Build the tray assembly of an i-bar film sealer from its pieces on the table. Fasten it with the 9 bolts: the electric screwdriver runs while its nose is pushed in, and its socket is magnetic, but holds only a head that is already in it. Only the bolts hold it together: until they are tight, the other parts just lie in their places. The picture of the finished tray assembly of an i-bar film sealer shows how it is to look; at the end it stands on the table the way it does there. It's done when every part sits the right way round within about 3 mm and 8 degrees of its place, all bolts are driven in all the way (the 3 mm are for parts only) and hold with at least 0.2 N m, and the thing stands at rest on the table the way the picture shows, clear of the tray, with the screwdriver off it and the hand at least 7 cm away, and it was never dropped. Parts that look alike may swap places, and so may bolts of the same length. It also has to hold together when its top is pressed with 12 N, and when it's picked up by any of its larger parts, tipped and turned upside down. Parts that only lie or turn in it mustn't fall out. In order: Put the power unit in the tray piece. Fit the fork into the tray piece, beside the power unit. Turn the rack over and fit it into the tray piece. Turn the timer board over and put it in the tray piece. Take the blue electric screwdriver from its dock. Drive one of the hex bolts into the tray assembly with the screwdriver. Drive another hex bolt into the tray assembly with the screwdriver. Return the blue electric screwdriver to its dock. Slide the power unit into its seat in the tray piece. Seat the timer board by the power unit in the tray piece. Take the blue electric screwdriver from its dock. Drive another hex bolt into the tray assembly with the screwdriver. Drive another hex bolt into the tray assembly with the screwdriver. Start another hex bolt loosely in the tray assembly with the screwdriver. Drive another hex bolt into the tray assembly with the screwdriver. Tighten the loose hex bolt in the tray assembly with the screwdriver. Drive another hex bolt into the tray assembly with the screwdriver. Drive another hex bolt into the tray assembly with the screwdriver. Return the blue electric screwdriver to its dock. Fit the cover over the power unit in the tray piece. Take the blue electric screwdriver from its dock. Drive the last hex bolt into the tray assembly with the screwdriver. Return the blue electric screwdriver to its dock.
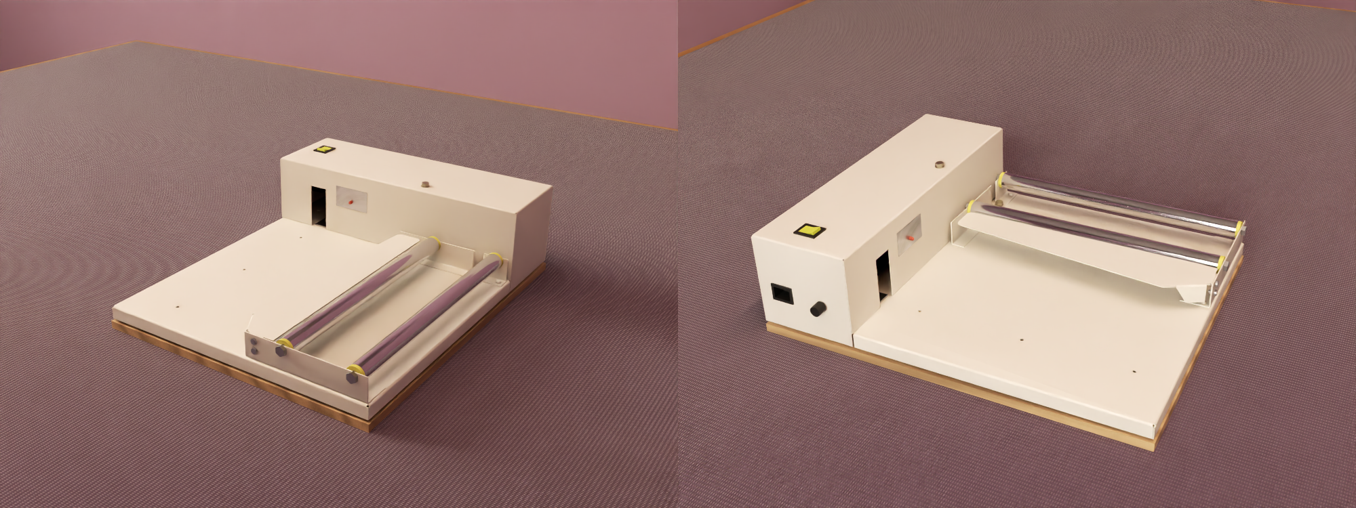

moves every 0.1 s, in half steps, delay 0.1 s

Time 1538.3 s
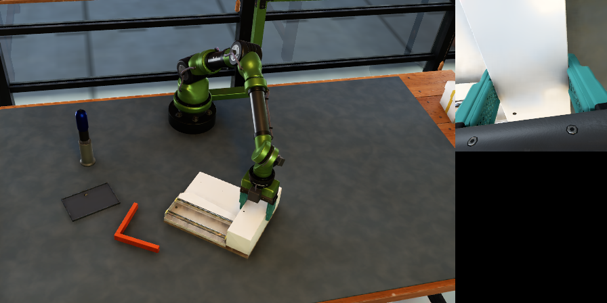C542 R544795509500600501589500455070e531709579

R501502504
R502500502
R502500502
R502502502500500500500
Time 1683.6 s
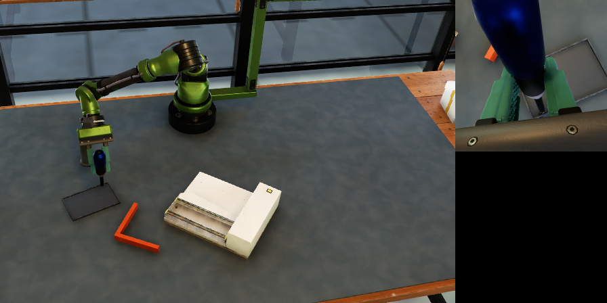C542 R431784528516580442403501475030e495710566

R483522463541526508500
R474522470538532505500e518574460
R465520477534538503500
R460520482530544500500
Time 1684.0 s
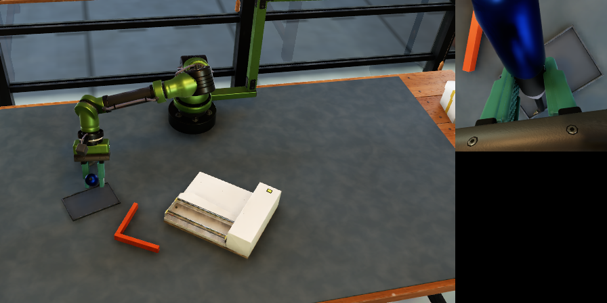C542 R426789521502595469400500496030e499726558

R457520488527546498500
R457522492527544494500
R454520497527544492500
R455520502525544491500
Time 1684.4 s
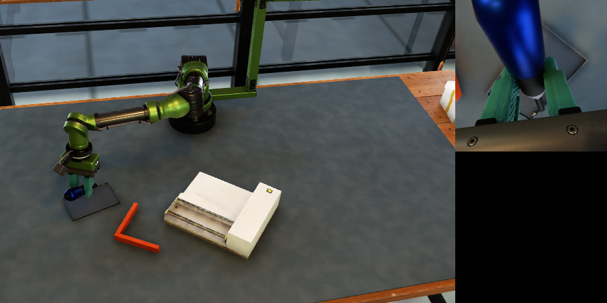C542 R417794518498600491404500529030e487737554

R457522504524544489500
R463520507520538489500
R473514508513528492500
R483508504507518495500
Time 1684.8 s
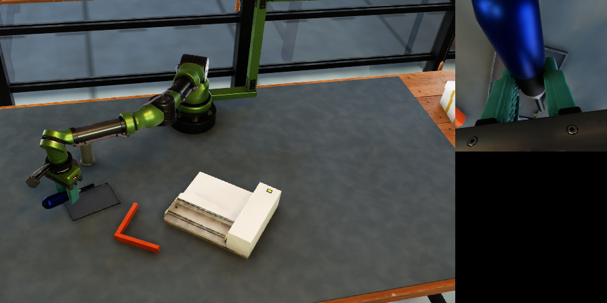C542 R408798519506599509418500557030e469744557

hold
hold
hold
hold
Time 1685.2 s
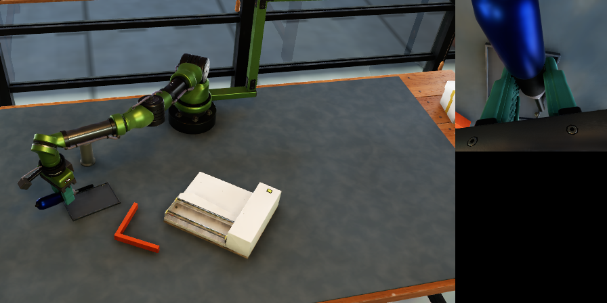C542 R407799520508599510421500562030e466745558

hold
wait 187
R504500501
R509502505
R517504508
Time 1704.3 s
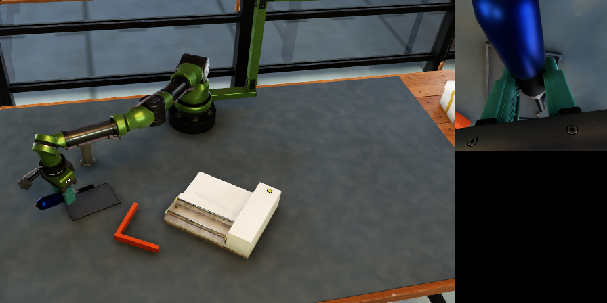C542 R408800520508599510421500561030e468745557

R523506509
R521508509
R515508508
R511504506
